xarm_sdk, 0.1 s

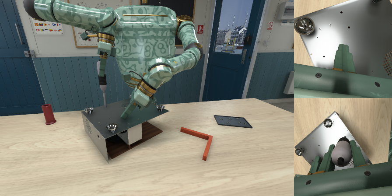R 372 -230 260, 9 -22 -97, -99 -13 -6, 31. L 510 -142 121, -6 -61 -79, -100 9 1, 0. Base. Camera 980 -120 364, -93 13 -35, 14 99 -1
right.set_servo_cartesian([372.3, -230.1, 260.1, -176.2, -13.5, -83.4])
right.set_gripper_position(238)
left.set_servo_cartesian([509.9, -142.1, 121.3, 179.1, -38.1, -94.4])
left.set_gripper_position(0)
base.move(0.0, 0.0, 0.0)

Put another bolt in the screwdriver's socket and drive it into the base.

right.set_servo_cartesian([371.8, -230.0, 260.6, -176.2, -13.5, -83.5])
right.set_gripper_position(161)
left.set_servo_cartesian([509.8, -142.1, 120.8, 179.1, -38.0, -94.4])
